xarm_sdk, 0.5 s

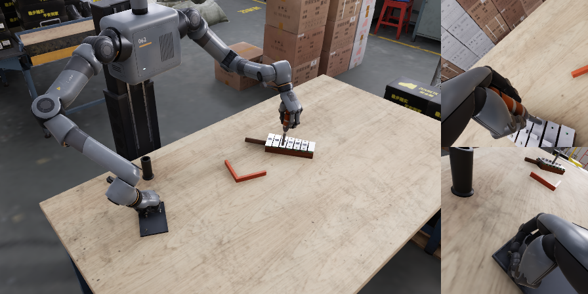R 405 -354 2, -24 1 -97, 24 97 -5, 0, tips 17 40 107, 24 53 109, 6 44 67, -13 41 59. L 592 265 154, -6 -3 -100, -96 27 5, 22, tips 17 -25 123, 25 -63 124, 6 -64 125, -14 -43 56. Base. Camera 1245 -891 991, -53 60 -59, 75 66 -1
right.set_servo_cartesian([404.5, -353.7, 1.7, -177.1, -13.6, 165.1])
right.set_gripper_position(0)
right.move_thumb(17.2, 39.8, 107.2)
right.move_index(24.4, 52.6, 109.2)
right.move_middle(5.6, 43.9, 66.8)
right.move_ring(-13.4, 41.4, 59.2)
left.set_servo_cartesian([591.9, 264.6, 154.2, 177.0, -2.4, -105.3])
left.set_gripper_position(192)
left.move_thumb(16.9, -25.2, 123.4)
left.move_index(25.0, -63.1, 124.1)
left.move_middle(5.6, -63.5, 124.7)
left.move_ring(-13.5, -42.6, 56.2)
base.move(0.0, 0.0, 0.0)

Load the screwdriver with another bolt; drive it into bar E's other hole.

right.set_servo_cartesian([406.3, -353.1, 14.3, -177.0, -13.7, 165.2])
right.move_thumb(18.3, 43.3, 106.0)
right.move_index(24.4, 47.7, 106.2)
right.move_middle(5.6, 43.9, 67.3)
right.move_ring(-13.2, 41.4, 59.5)
left.set_servo_cartesian([624.0, 278.5, 147.3, 162.8, -13.7, -103.4])
left.set_gripper_position(59)
left.move_thumb(20.8, -58.0, 111.0)
left.move_index(24.0, -48.4, 118.8)
left.move_middle(5.6, -47.4, 117.1)
left.move_ring(-13.4, -42.7, 56.2)
